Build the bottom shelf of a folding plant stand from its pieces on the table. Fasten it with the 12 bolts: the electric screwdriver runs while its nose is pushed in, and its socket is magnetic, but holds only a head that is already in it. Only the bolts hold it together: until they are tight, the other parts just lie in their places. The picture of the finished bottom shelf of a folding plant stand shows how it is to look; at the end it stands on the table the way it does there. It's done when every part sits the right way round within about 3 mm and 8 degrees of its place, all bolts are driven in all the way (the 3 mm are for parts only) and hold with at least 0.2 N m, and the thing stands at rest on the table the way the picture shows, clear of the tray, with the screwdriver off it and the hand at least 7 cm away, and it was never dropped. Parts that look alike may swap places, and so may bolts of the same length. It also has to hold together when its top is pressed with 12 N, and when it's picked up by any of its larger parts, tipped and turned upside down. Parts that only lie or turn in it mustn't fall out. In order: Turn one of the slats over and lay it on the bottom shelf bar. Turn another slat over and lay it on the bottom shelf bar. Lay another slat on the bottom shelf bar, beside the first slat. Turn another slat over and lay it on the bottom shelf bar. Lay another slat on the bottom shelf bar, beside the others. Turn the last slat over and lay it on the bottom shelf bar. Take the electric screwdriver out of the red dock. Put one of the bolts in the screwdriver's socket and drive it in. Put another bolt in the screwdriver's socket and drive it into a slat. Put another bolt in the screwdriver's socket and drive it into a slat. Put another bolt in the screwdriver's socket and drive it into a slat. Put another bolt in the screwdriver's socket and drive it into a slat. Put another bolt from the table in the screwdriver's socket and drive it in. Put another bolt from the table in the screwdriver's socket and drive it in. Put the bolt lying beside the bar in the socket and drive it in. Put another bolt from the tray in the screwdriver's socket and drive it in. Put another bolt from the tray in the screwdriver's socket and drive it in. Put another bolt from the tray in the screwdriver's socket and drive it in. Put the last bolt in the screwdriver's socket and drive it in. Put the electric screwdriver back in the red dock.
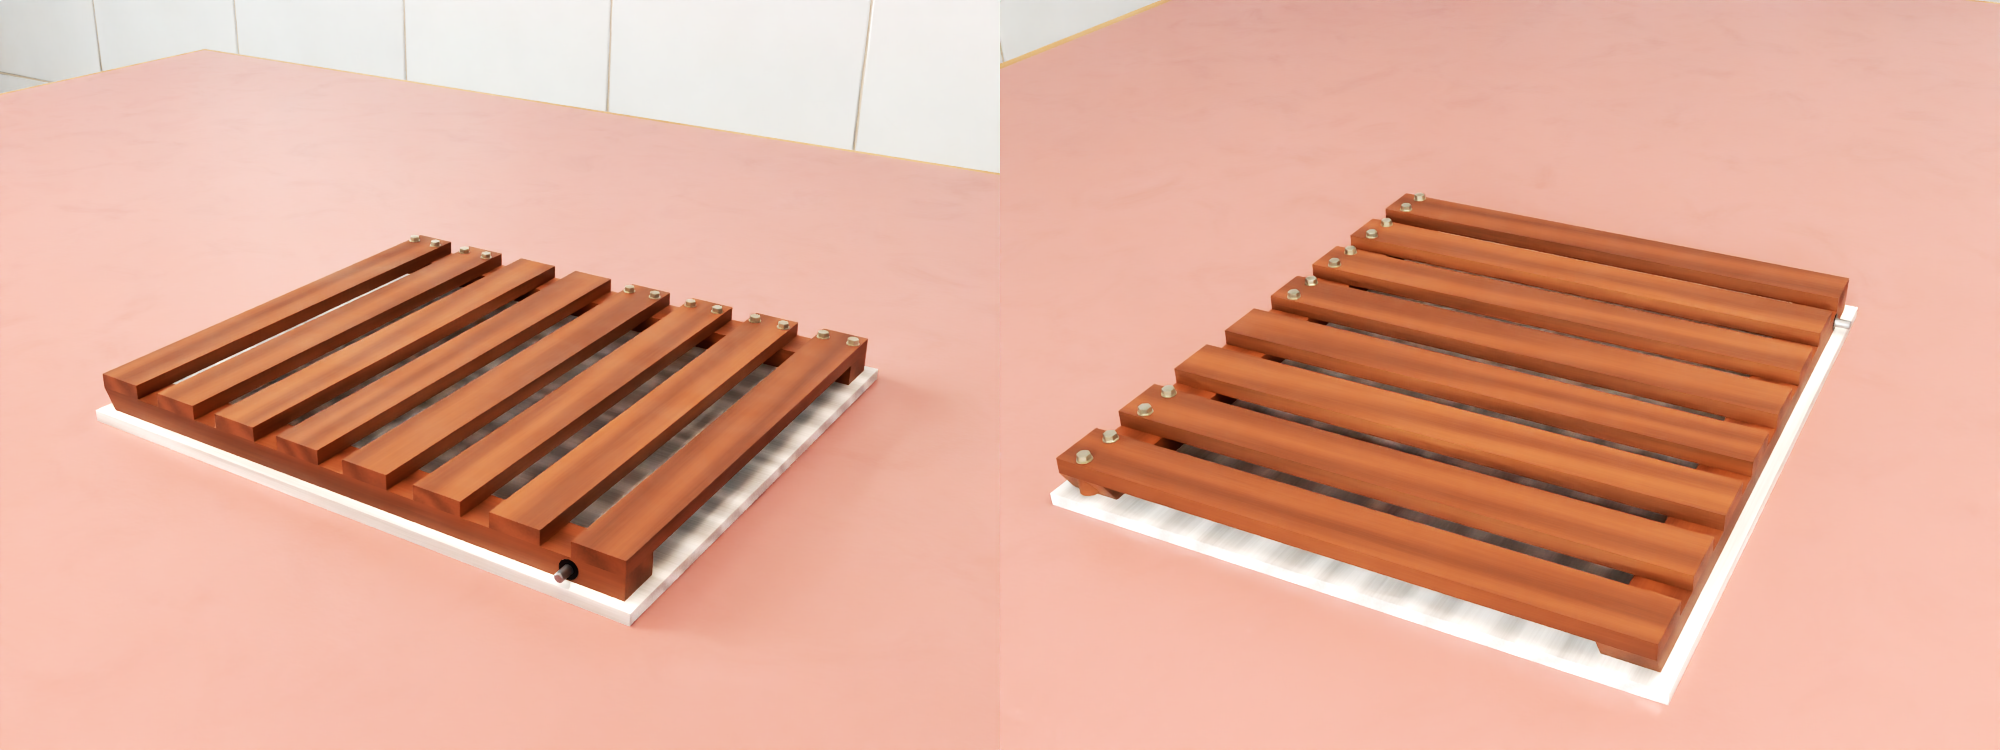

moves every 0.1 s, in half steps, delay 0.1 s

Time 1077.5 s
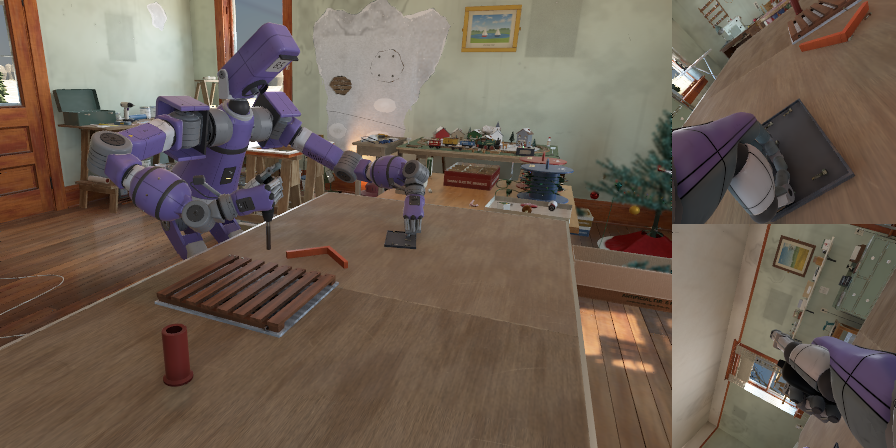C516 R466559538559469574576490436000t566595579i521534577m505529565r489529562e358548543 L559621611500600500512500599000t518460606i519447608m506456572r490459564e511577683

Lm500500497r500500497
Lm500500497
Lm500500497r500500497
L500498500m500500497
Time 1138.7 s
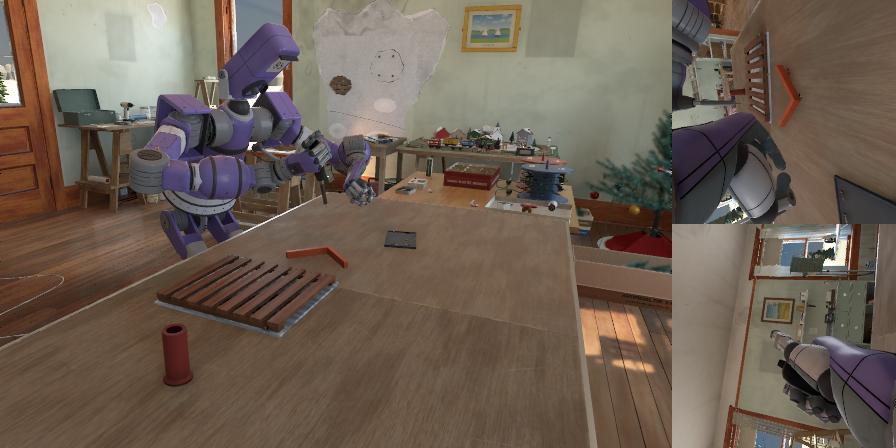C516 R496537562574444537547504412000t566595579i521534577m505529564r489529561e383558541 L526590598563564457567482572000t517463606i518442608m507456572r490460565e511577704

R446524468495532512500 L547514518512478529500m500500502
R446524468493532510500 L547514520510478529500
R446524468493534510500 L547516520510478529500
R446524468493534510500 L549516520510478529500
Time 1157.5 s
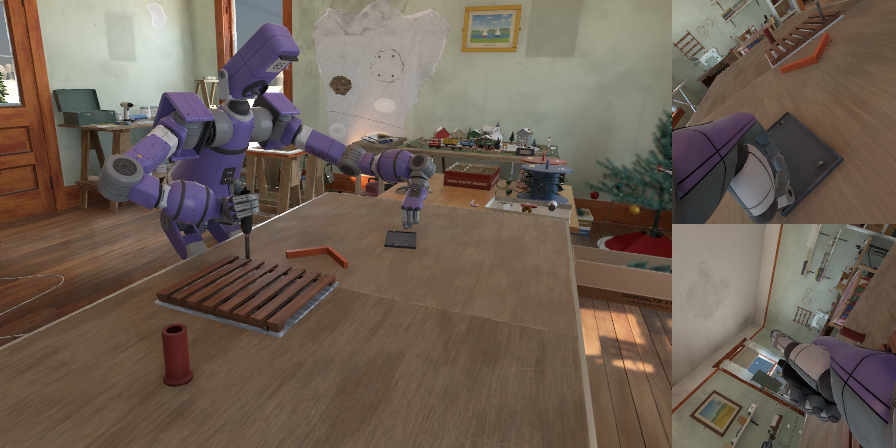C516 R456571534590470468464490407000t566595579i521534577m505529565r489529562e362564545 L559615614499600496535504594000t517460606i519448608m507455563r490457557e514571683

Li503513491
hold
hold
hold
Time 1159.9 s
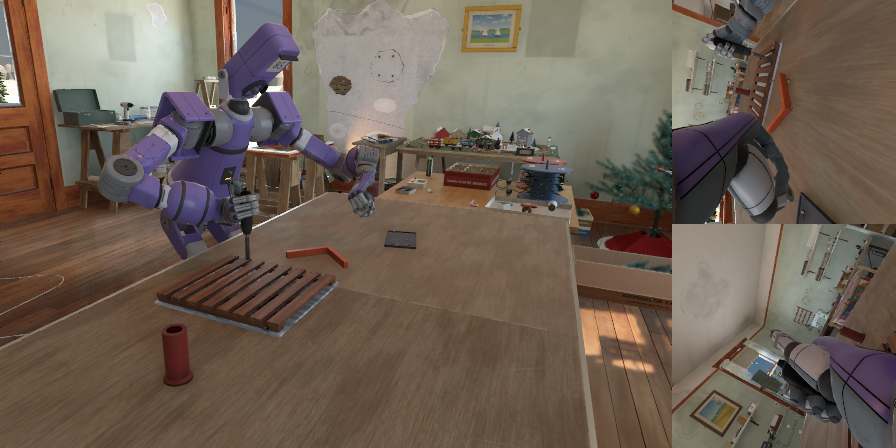C516 R456572534590470468464490407000t566595579i521534577m506529564r489528561e362564545 L525602603545579459568498573000t517460606i519449608m507455563r490457556e507582706

L441498481484520473500
L443496482484518475500i502511493
L443494482486518473500
L443494482486518473500
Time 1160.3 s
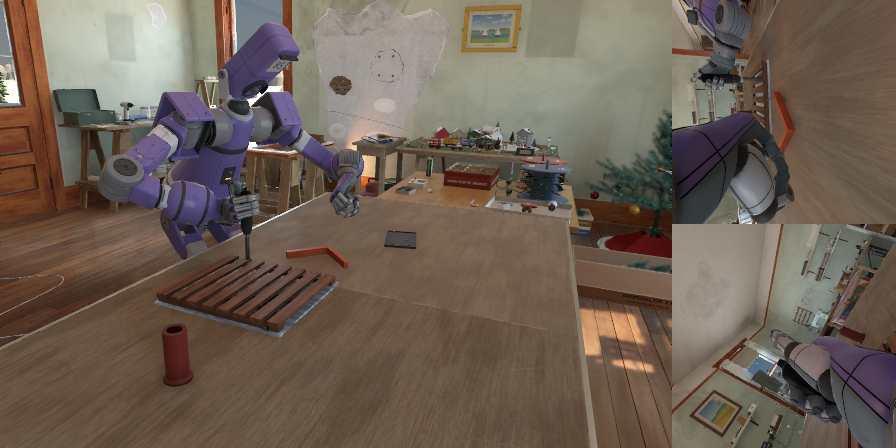C516 R456572534590470468464490407000t566595579i521534577m506529564r489528561e362564545 L513600598553564444577491563000t517459606i519449608m507455563r490457556e504586708

L445496482484518473500
L445496482484520473500
L449496482486518475500
L463498487491512481500
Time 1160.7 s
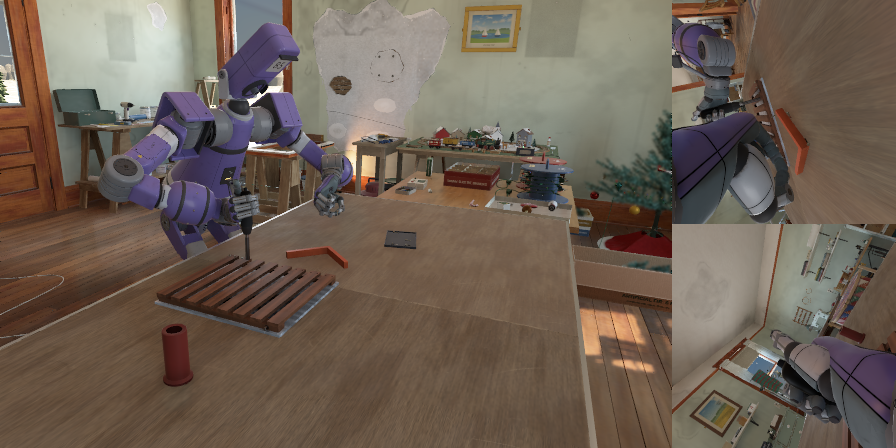C516 R456572534590470468464490407000t566595579i521534577m506529564r489528561e362564545 L501598594556545430582481554000t517459606i519449608m507455563r490457556e500590709

L475498492495508488500
hold
hold
hold
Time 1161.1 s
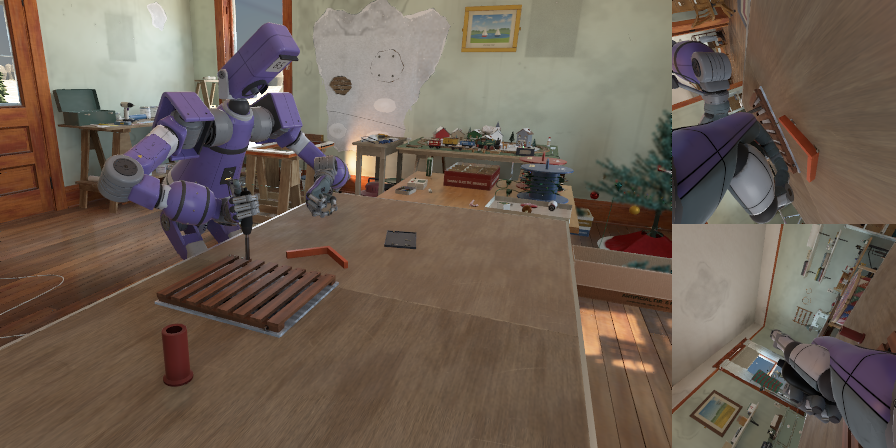C516 R456572534590470468464490407000t566595579i521534577m506529564r489528561e362564545 L496598592556538426583476550000t517459606i519449608m507455563r490457556e499592708

Lt502486490
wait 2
Lt503486490
R498510500
R498506500500496498500 Li502510494
R498502502
R498498502500496498500
R500498502500496500500
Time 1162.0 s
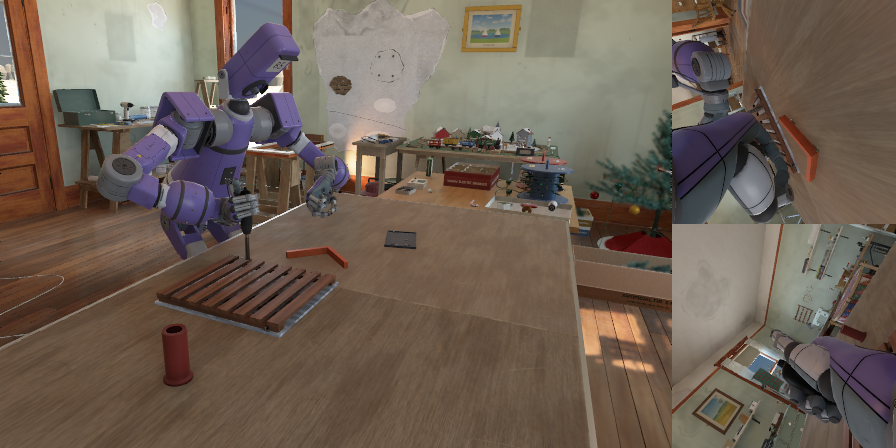C516 R456571534590470470465490407000t566595579i521534577m506529564r489528561e362563545 L496598592556538426583476550000t517459606i519449608m507455563r490457556e499592708

hold
hold
hold
hold
hold
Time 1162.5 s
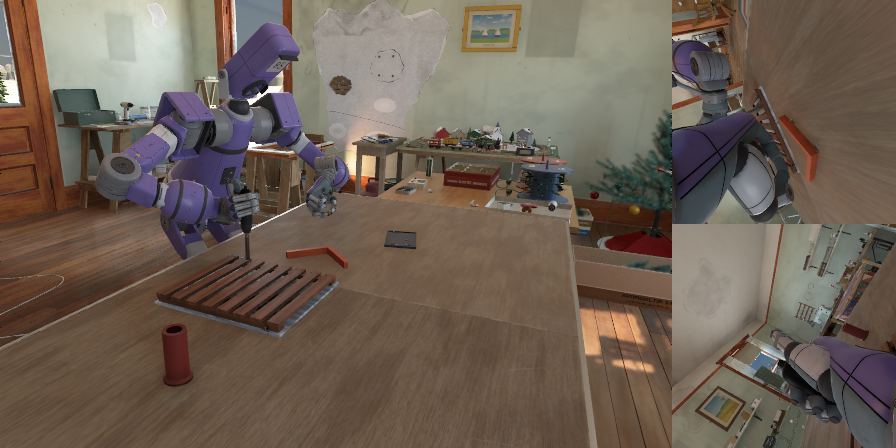C516 R456570534591470471467490406000t566595579i521534577m505529564r489528561e361563545 L496598592556538426583476550000t517459606i520449608m507455563r490457556e499592708

hold
hold
R500500500
R500496498 Lt503486489
R500492498
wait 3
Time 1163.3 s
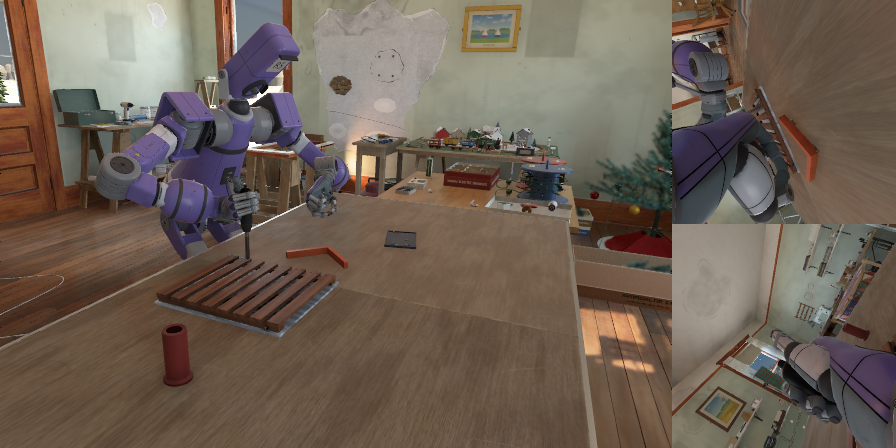C516 R456570534591469471467490406000t566595579i521534577m505529564r489528561e361563545 L496598592556538426583476550000t518459606i520449608m507455563r490457556e499592708

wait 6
Li502510495
hold
hold
hold
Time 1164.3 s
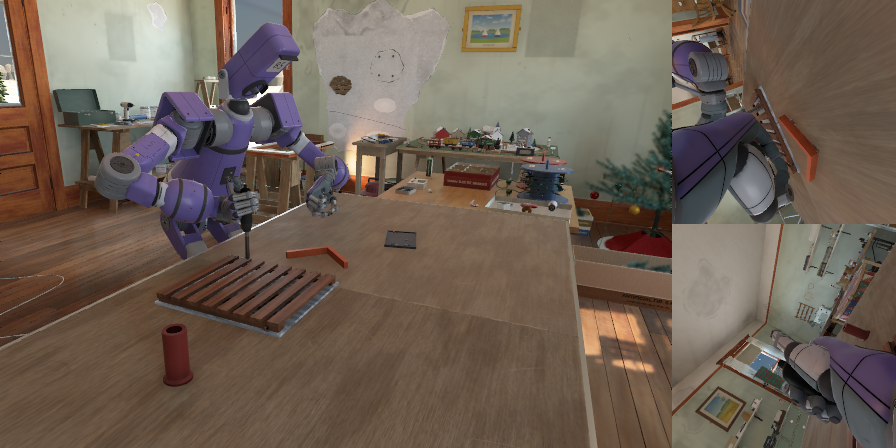C516 R456570534591469471467490406000t566595579i521534577m505529564r489528561e361562545 L496598592556538426583476550000t517459606i519449608m507455563r490457556e499592708

hold
hold
hold
hold
Li502509495
hold
hold
hold
Lt503485488
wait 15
Li502509496
hold
hold
hold
hold
R500492500
R500478500
R506458504502496500500
R517440513502492498500e501474492
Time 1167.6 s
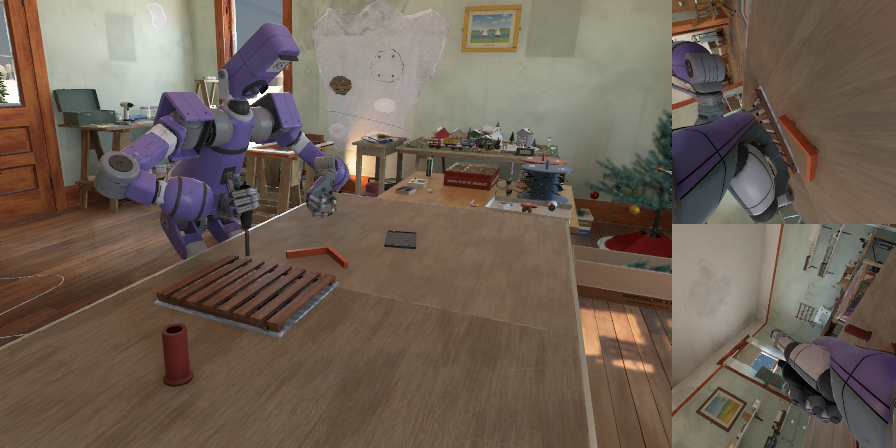C516 R456567534591469471467490406000t566595579i521534577m505529564r489528561e360562545 L496598592556538426583476550000t517459607i519449608m507455563r490457556e499592708

R538436529504484496500
R561452545508476495500 Lt503485487
R574464556509470493500
R578466558509468493500e555504490
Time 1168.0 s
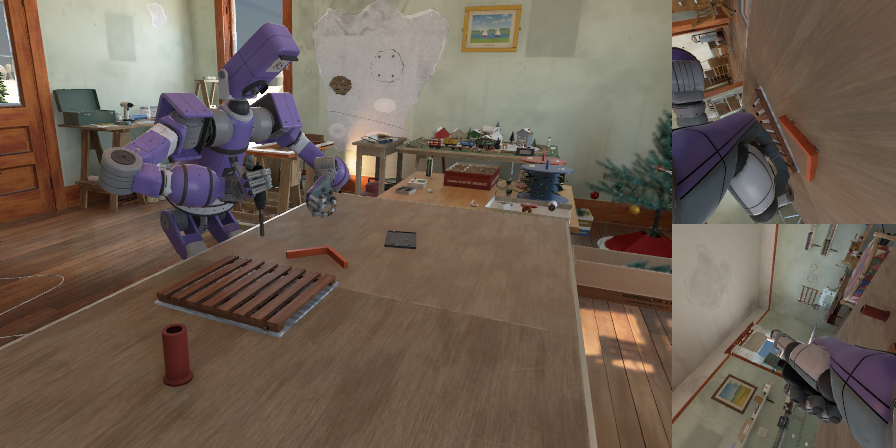C516 R466555542593467483480496402000t566595579i521534577m505529564r489528561e364559543 L496598592556538426583476550000t517459606i519449608m507455563r490457556e499592708

R578468558508468495500
R576472558508468495500
R576470558511468493500e560500497
R576466556511468493500
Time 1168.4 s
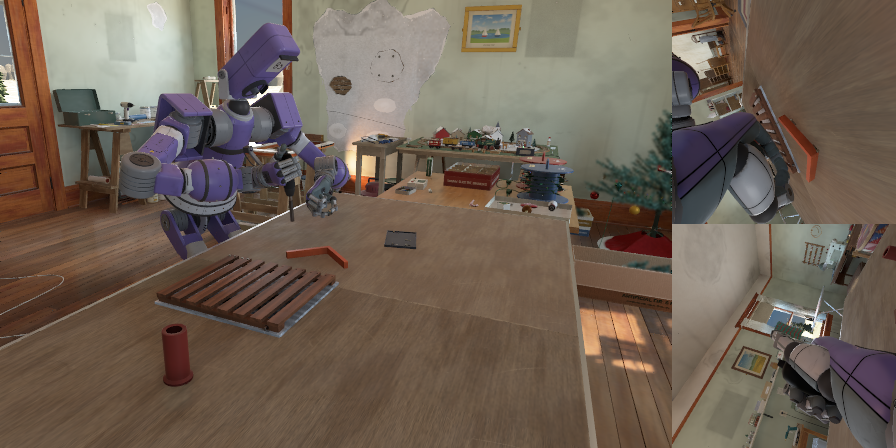C516 R481549554593462500501502400000t566595579i521534577m505529564r489528561e376561542 L496598592556538426583476550000t517459606i519449608m507455563r490457556e499592708

R578464558508468495500
R580464558508468495500e568492503 Li502508496
R578466556508468495500
R580470556509468493500
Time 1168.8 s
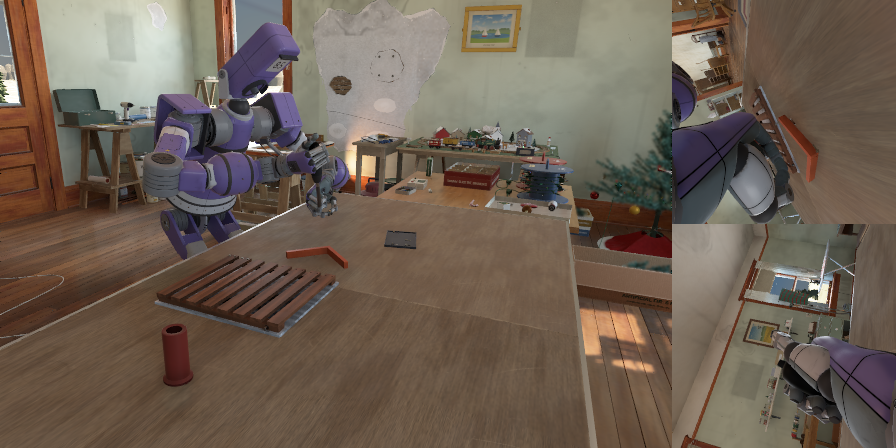C516 R497541567588456519524508403000t566595579i521534577m505529564r489528561e391560542 L496598592556538426583476550000t517459606i519449608m507455563r490457556e499592708

R572478554508470495500e563498513
R564486549508474495500
R549504542506480496500
R532526533502488498500e529516516
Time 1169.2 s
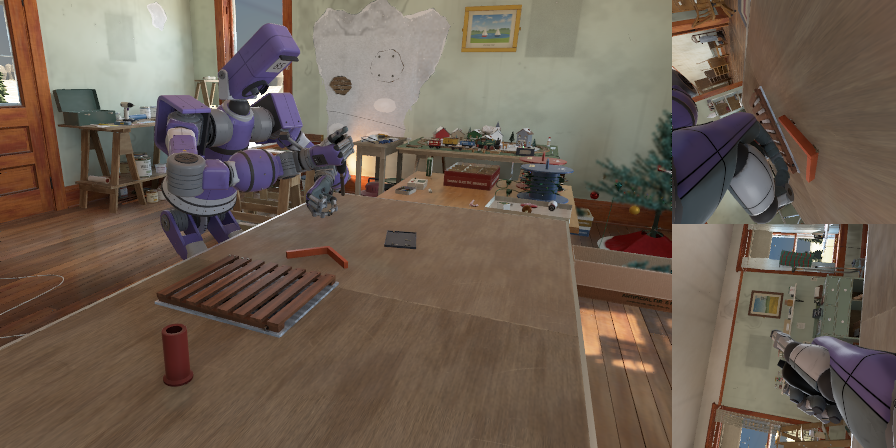C516 R514536581578449536547512413000t566595579i521534577m505529564r489528561e405560545 L496598592556538426583476550000t517459606i519449608m507455563r490457556e499592708

R514538521
R507538515
R503526508500500502500
hold
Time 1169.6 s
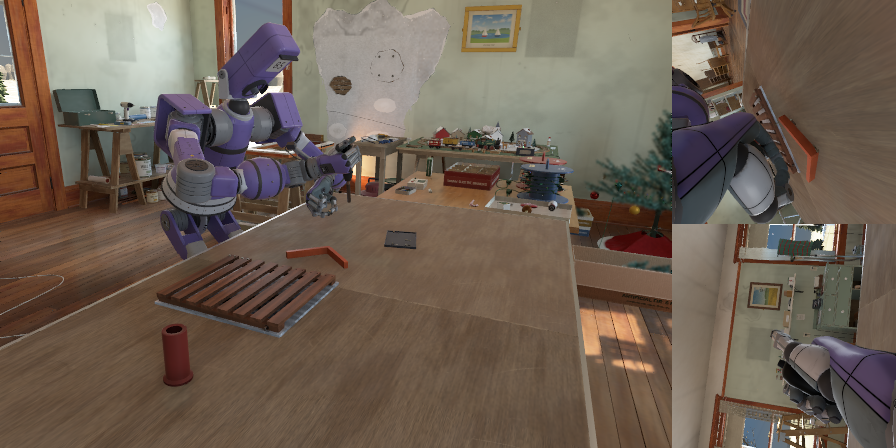C516 R517542585577449538550512414000t566595579i521534577m505529564r489528561e409565548 L496598592556538426583476550000t517459606i519449608m507455563r490457556e499592708

R500502500
hold
hold
hold
Lt503484487i502508497
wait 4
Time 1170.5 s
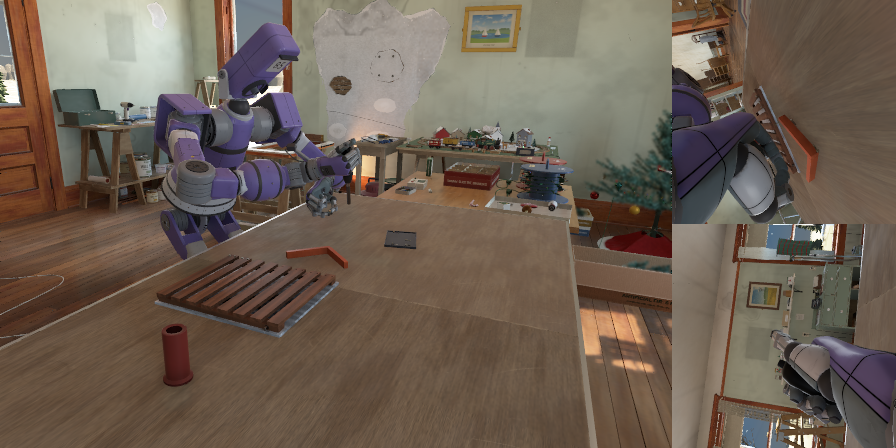C516 R517544585577449538550513414000t566595579i521534577m505529564r489528561e409565549 L496598592556538426583476550000t517459606i519449608m507455563r490457556e499592708

hold
hold
hold
Lt503484486
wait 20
Li501507498
hold
hold
hold
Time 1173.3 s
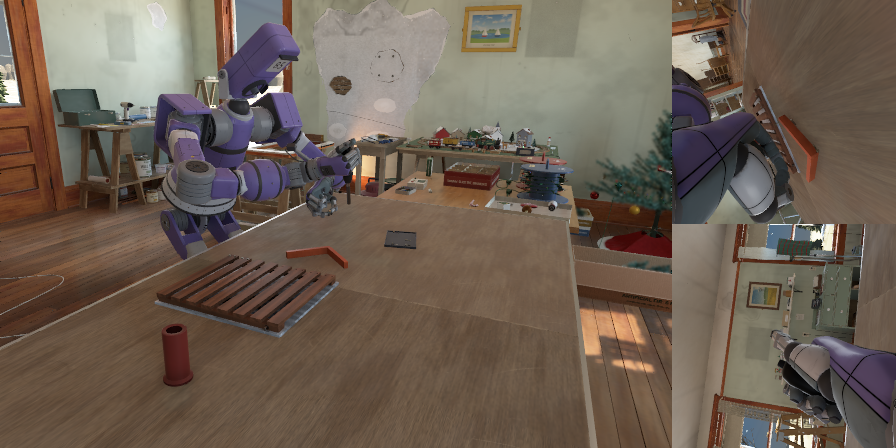C516 R517544585577449538550513414000t566595579i521534577m505529564r489528561e409565549 L496598592556538426583476550000t517459607i519449608m507455563r490457556e499592708

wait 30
L508500501
L520498500
L536496499
L550496500
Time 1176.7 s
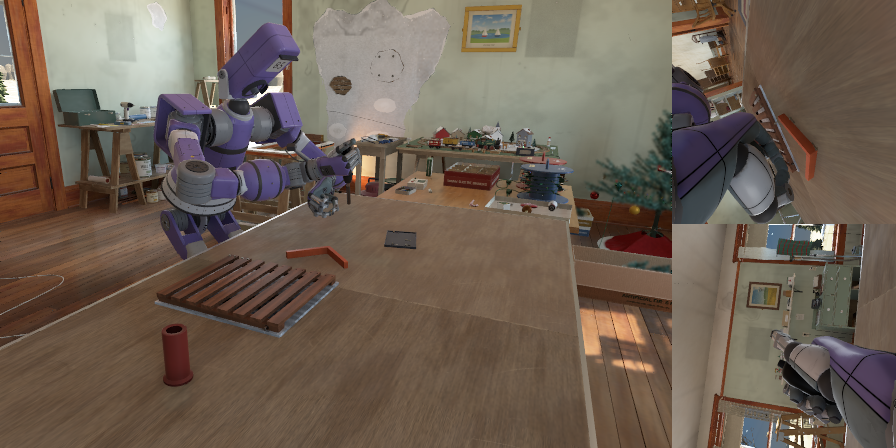C516 R517544585577449538550512414000t566595579i521534577m505529564r489528561e409565549 L498598592556538426583476550000t517459607i519449608m507455563r490457556e500591708

L552496500498498502500
L550494498
L532488496
L517482493
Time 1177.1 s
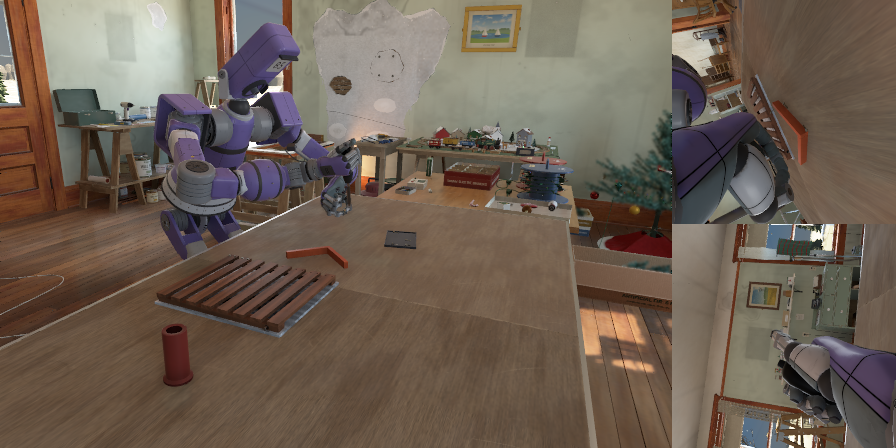C516 R518544585577449538550513414000t566595579i521534577m505529564r489528561e409565549 L508597592556538426583477551000t517459607i519449608m507455563r490457556e503586710

L504484494500496498500
L500488496500490496500
L498492498498486496500
L496492498498488496500
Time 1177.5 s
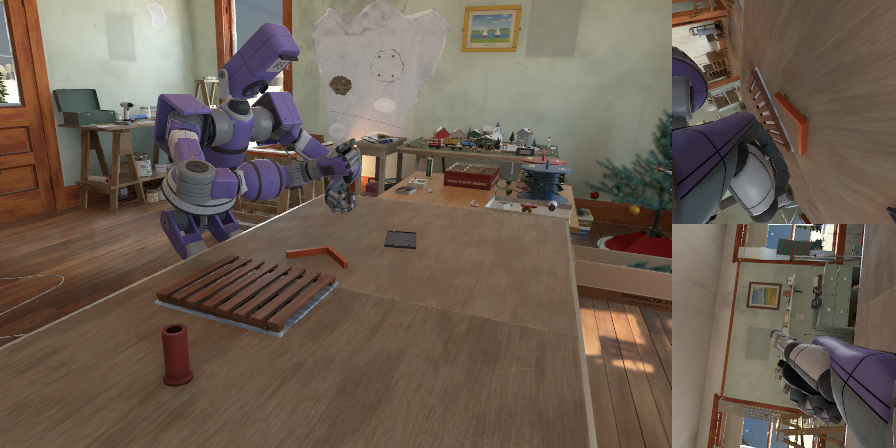C516 R517544585577449538550513414000t566595579i521534577m505529564r489528561e409565549 L511594591558538428582477553000t518459607i519449608m507455563r490457556e504586708

L498494500
L500494500500498500500
L500496498
L500496498500502500500
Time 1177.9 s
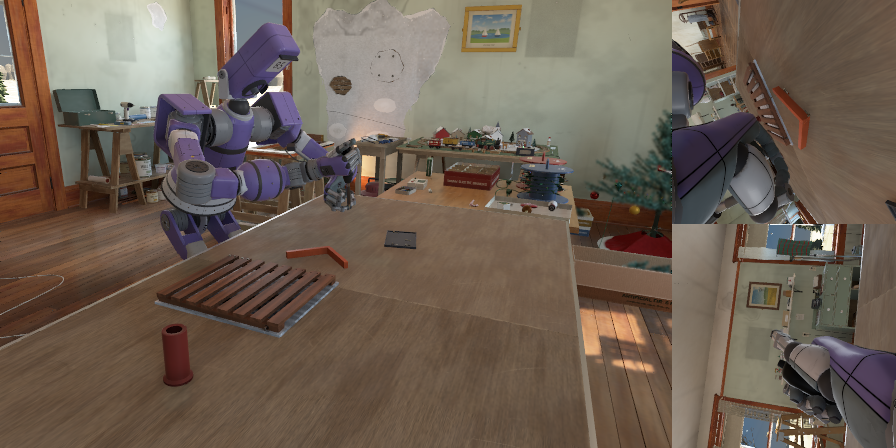C516 R517544585577449538550513414000t566595579i521534577m505529564r489528561e409565549 L511592591563536431577475558000t518459607i519449608m507455563r490457556e503588706

L500498500500504500500
hold
hold
hold
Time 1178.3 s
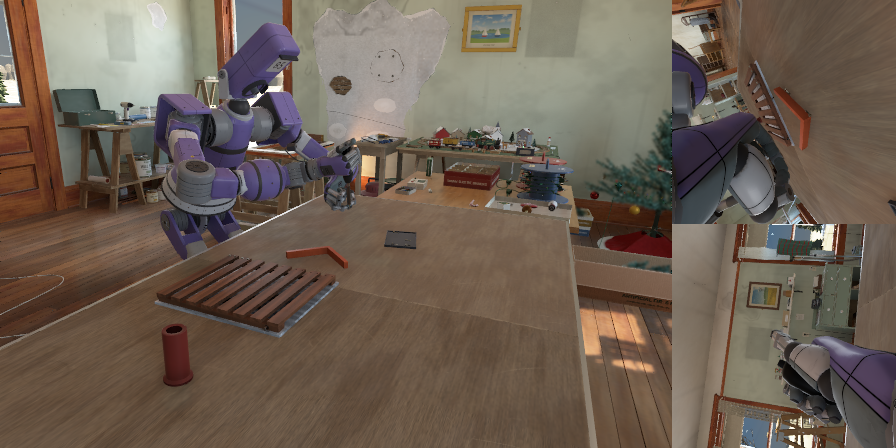C516 R517544585577449538550512414000t566595579i521534577m505529564r489528561e409565549 L511592591562536430578476557000t518459607i519449608m507455563r490457556e503587706

Li501508497
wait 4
L498498498500504502500
L500498496
L502498496500504502500
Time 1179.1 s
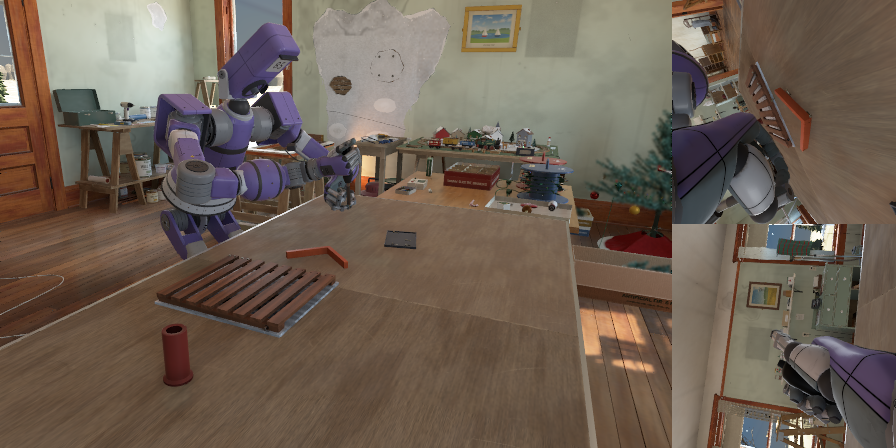C516 R517544585577449538550512414000t566595579i521534577m505529564r489528561e409565549 L511592591561537430579476556000t518459607i519449608m507455563r490457556e504587706

hold
L502498502500502500500
L502498504
L500498504
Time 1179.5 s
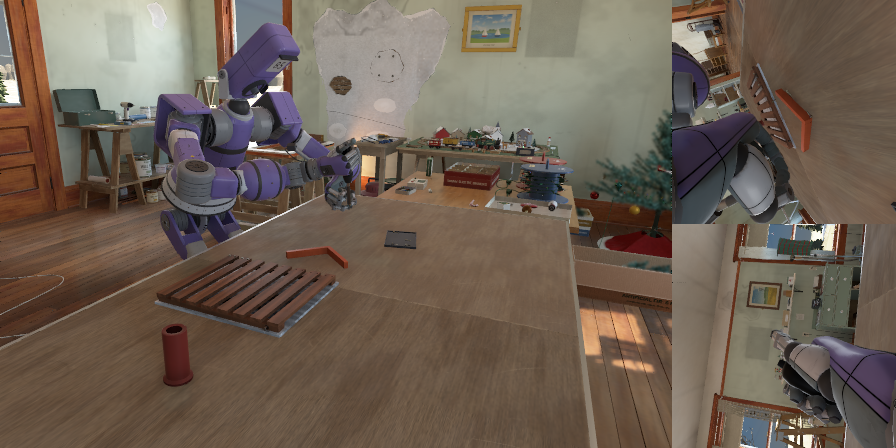C516 R517544585577449538550512414000t566595579i521534577m505529564r489528561e409565549 L511592590559537429580476555000t518459607i519449608m507455563r490457556e504586707

L498498504500502502500
L496498504
L494498502
L494500500502502500500
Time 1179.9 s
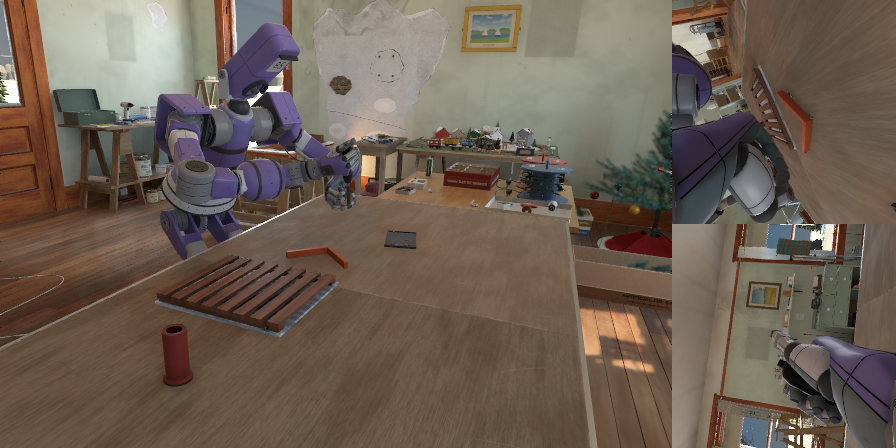C516 R517544585577449538550513414000t566595579i521534577m505529564r489528561e409565549 L511591591558537428581477554000t518459607i519449608m507455563r490457556e504585708

L496500498
L500500496
L500502494
L502502496500502500500
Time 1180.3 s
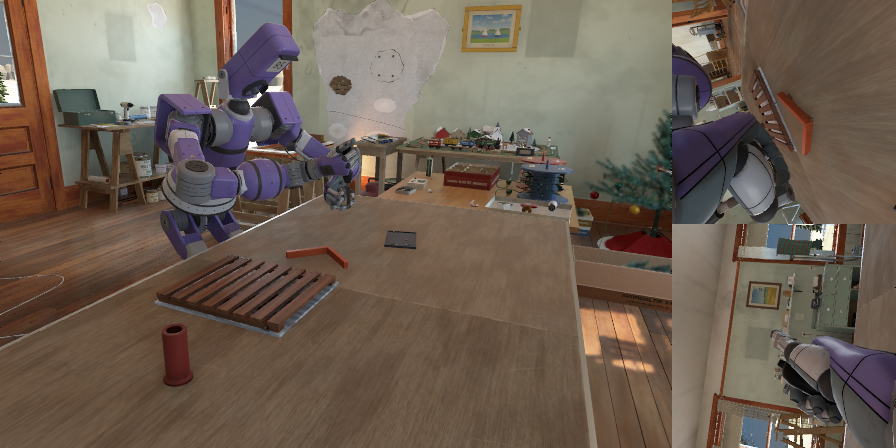C516 R517544585577450538550513414000t566595579i521534577m505529564r489528561e409565549 L510592591558538428582477553000t518459607i519449608m507455563r490457556e505585707

L504500498
L504500500500502502500
L502500502
L502498504
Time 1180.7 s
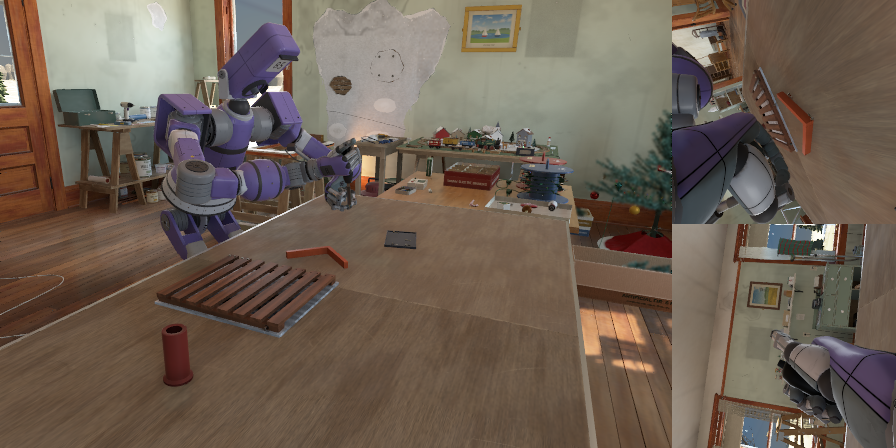C516 R518544585577449538550512414000t566595579i521534577m505529564r489528561e409565549 L511592590556538427582478552000t518459607i519449608m507455563r490457556e505585707

L500498502500502500500
hold
hold
hold
hold
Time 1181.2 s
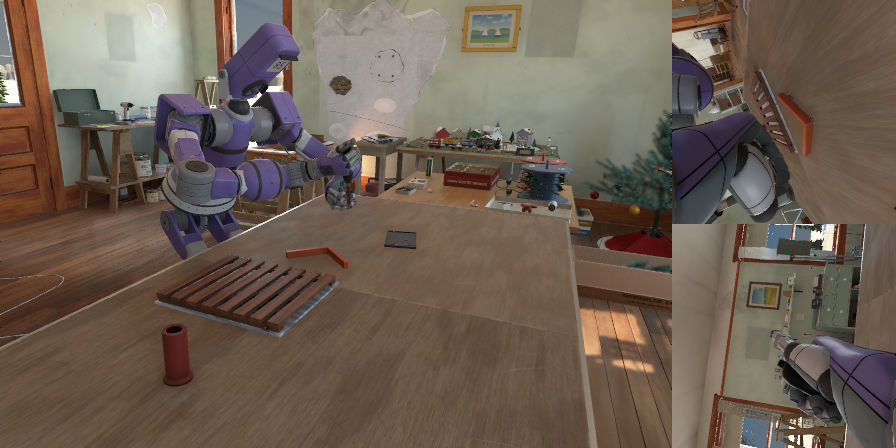C516 R517544585577449538550512414000t566595579i521534577m505529564r489528561e409565549 L511592590556538426583478551000t518459607i519449608m507455563r490457556e505584707

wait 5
L500500500500502500500
L500500500502508502500
L500500502502518506500
L502498502501524508500
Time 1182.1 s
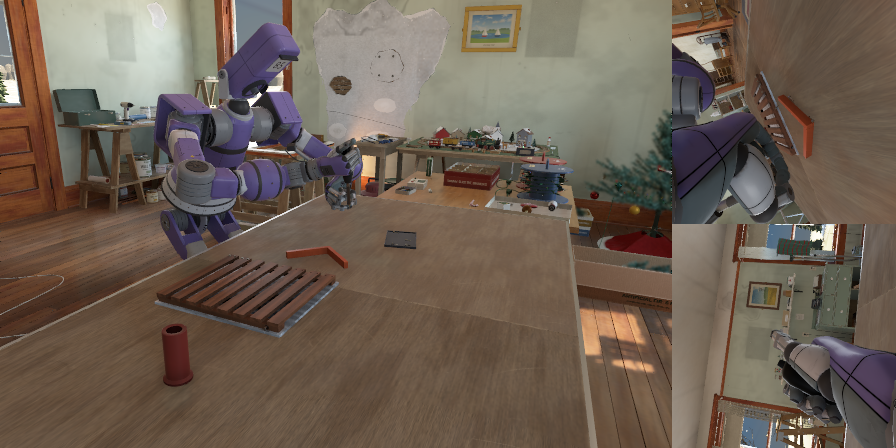C516 R517544585577449538550512414000t566595579i521534577m505529564r489528561e409565549 L511592590554539425584478549000t518459607i519449608m507455563r490457556e506583708

L504498502503526508500
L502498500503526508500
L502498500501526508500t501484485
L502498500502522506500
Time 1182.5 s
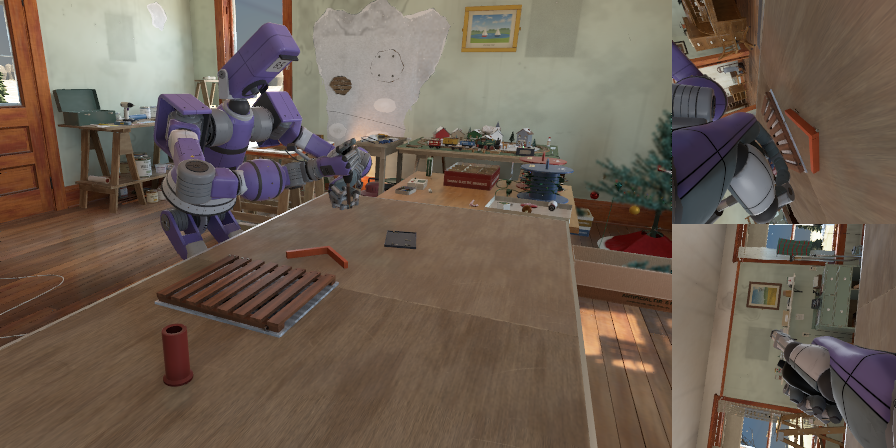C516 R517544585577449538550512414000t566595579i521534577m505529564r489528561e409565549 L511592591537543418593482532000t518459607i519449608m507455563r490457556e509579707

L502498500502516504500
L500498500500508504500
L498500500500504502500
hold
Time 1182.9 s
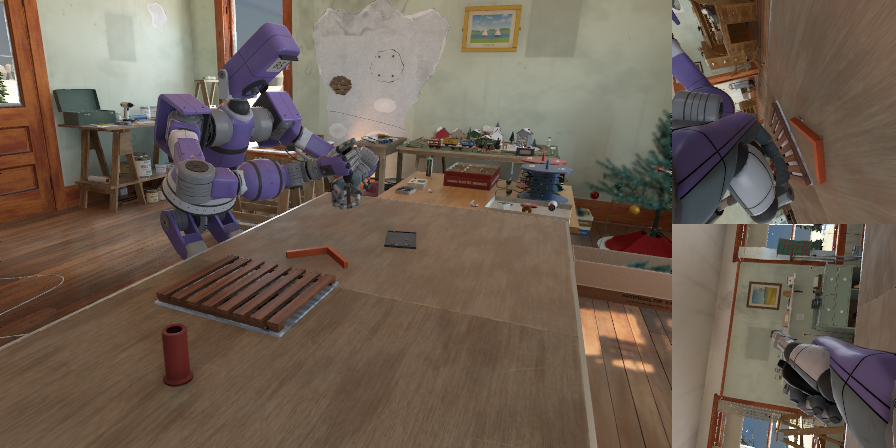C516 R518544585577449538550512414000t566595579i521534577m505529564r489528561e409565549 L511592590525544414597486521000t518459606i519449608m507455563r490457556e509579705

hold
hold
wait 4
L502500500502508502500
L502500500502518506500
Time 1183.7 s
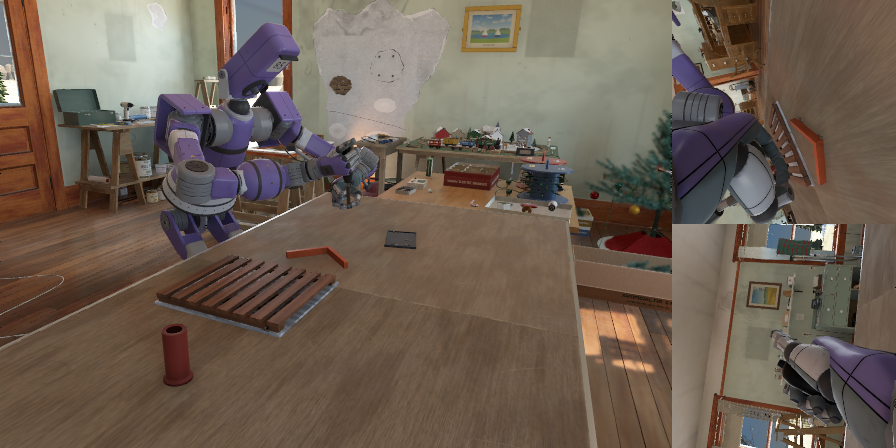C516 R517544585577449538550512414000t566595579i521534577m505529564r489528561e409565549 L510592590524545414597486519000t518459606i519449608m507455563r490457556e509579705

L502498500501524508500
L500498500501526508500
L502498500503526508500
L502498498503526508500t502484486
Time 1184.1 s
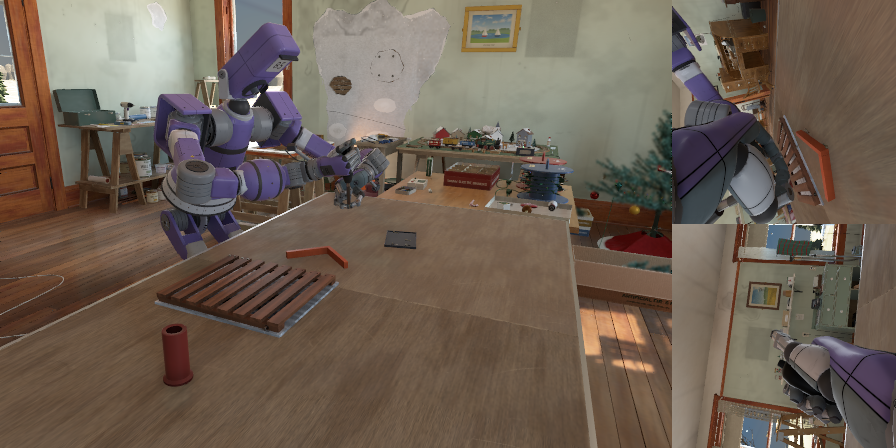C516 R517544585577449538550513414000t566595579i521534577m505529564r489528561e409565549 L510592591505547412600492502000t518459606i519449608m507455563r490457556e510580700

L502500498502520506500
L500500500500514504500
L500500500500508502500
hold
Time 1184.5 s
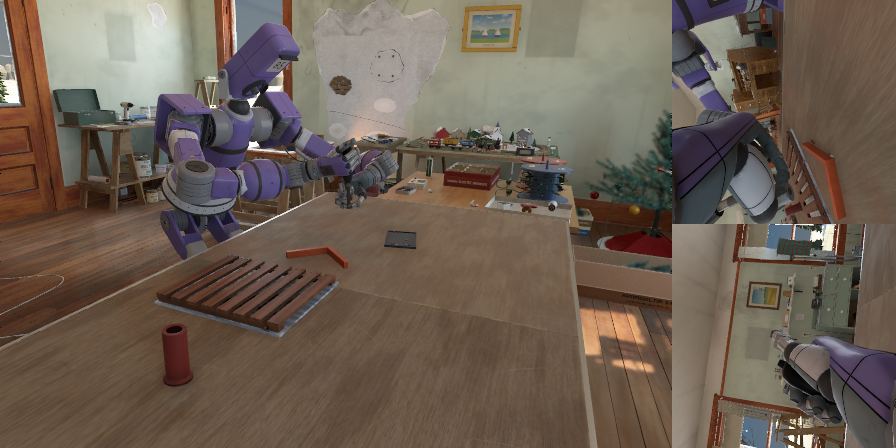C516 R518544585577449538550512414000t566595579i521534577m505529564r489528561e409565549 L510592590491547412599496488000t518459606i519449608m507455563r490457556e511579693

hold
hold
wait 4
L500498500502504500500
L500498500502512504500
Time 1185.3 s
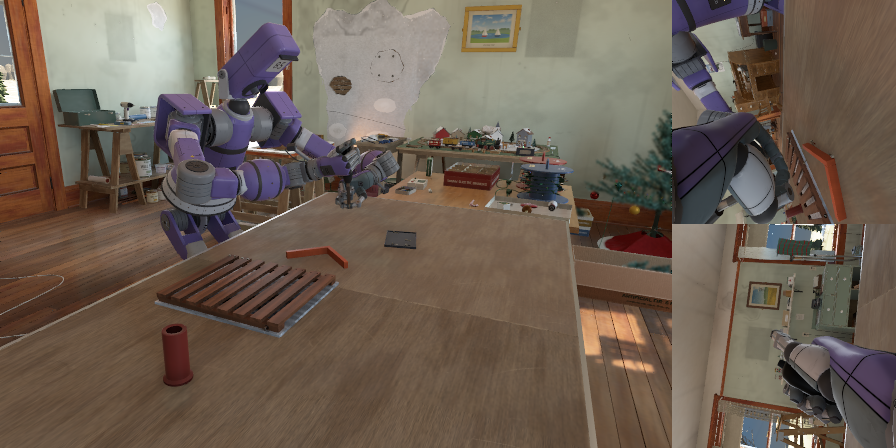C516 R517544585577449538550512414000t566595579i521534577m505529564r489528561e409565549 L510592590491547412599496487000t518459606i519449608m507455563r490457556e511579692

L502498500502520506500
L502498500501524508500
L500498500501526508500
L500500500503526508500
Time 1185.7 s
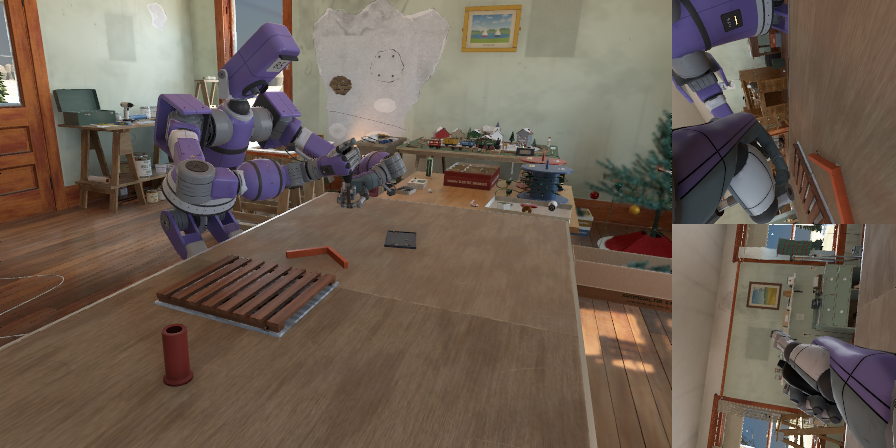C516 R518544585577449538550512414000t566595579i521534577m505529564r489528561e409565549 L510592591478548415597500475000t518459606i519449608m507455563r490457556e511578686

L502500498504522506500e505478458
L502498498502518504500
L500498500502512502500
hold
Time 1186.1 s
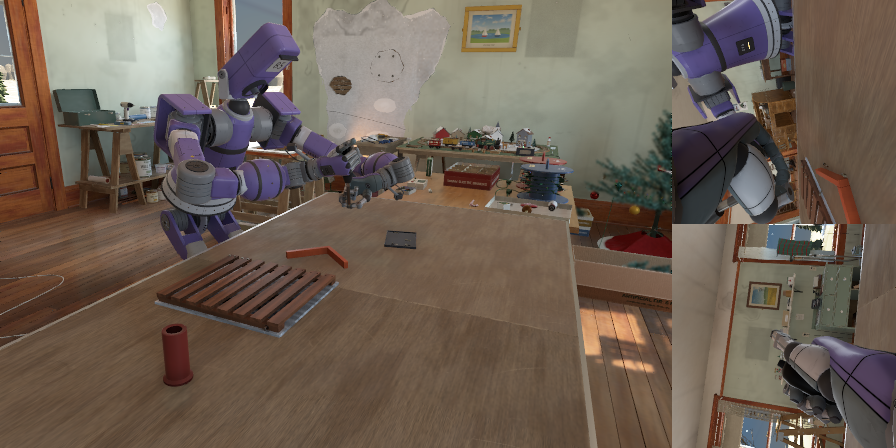C516 R518544585577449538550512414000t566595579i521534577m505529564r489528561e409565549 L509592591461547421591506458000t518459606i519449608m507455563r490457556e512574677

hold
L500498500500500500500t501484486
hold
L500500500t502487491i503511492
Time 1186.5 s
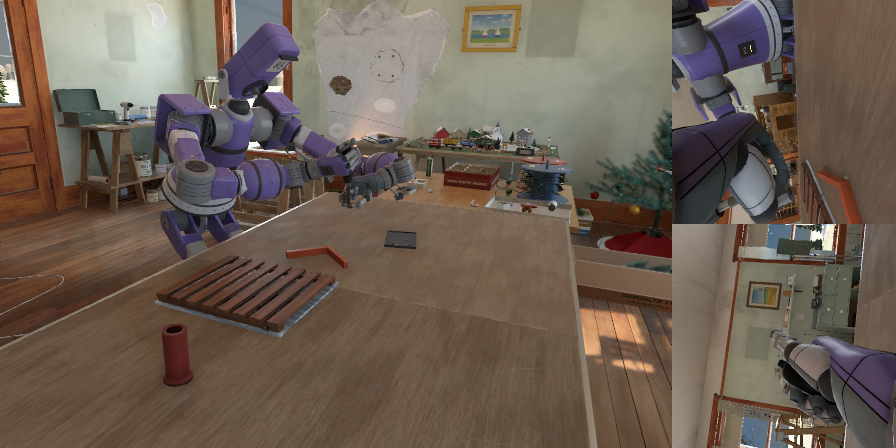C516 R517544585577449538550513414000t566595579i521534577m505529564r489528561e409565549 L509591591459547422590506457000t518458606i519450607m507455563r490457556e512574676

Lt501492496i501506496m500500501r500500501
L500502500m500500502r500501502
Lt501491495i501507496m500501503
L500502500i501507495r500501502
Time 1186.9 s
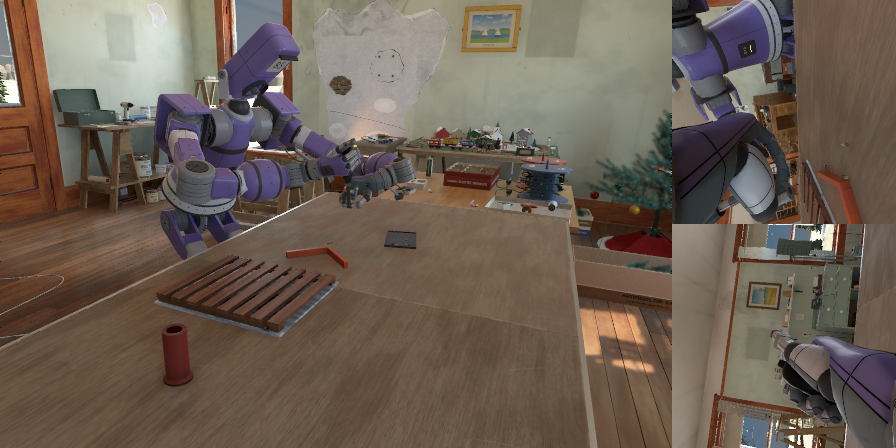C516 R517544585577449538550513414000t566595579i521534577m505529564r489528561e409565549 L509591591459547422590506457000t518458606i521450607m507455564r490458557e512574676

L500502502500498500500
L500502502t501492495i500507495
L500502500500498500500
hold
